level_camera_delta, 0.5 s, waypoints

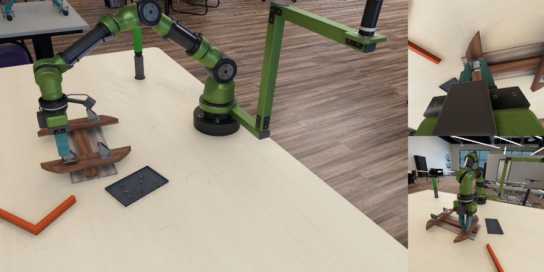R -367 583 839, 0 100 -1, -38 1 92, 24. Camera 674, 2 54 84, 100 -3 0

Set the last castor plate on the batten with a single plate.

R501504500500500500476
